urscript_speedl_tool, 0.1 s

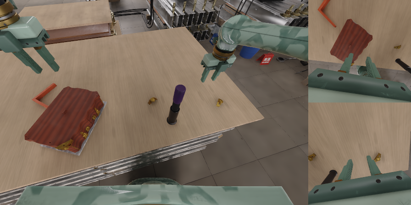R 251 397 401, -1 100 0, 98 0 20, 42. L -320 236 283, 0 100 0, 98 0 17, 39. Base. Head 0 56. Camera 527, 0 83 56, 100 0 0

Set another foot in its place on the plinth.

speedl(in_tool([-0.084, 0.190, 0.069, 0.00, 0.03, 1.30]), a=5) # right
rq_move(157) # right
speedl(in_tool([0.000, 0.000, 0.000, 0.00, 0.00, 0.00]), a=5) # left
rq_move(165) # left
set_base([0.000, 0.000, 0.00])
set_head([0.00, 0.00])
